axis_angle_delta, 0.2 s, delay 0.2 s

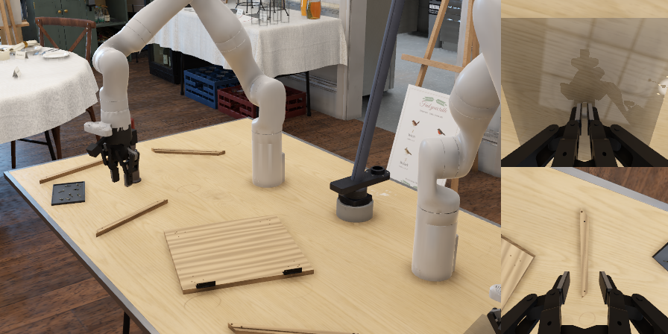R 530 -342 135, 0 0 -100, 30 -95 0, 45. L 211 666 41, 0 0 -100, 24 -97 0, 7. Camera 1166 1222 821, -52 -77 -37, -83 56 -2

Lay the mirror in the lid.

right position: -3.4 -1.0 -4.9; gripper: 3.9
left position: 4.0 -2.6 5.0; rotation: -0.09 -0.02 -1.00 2.5; gripper: 0.0
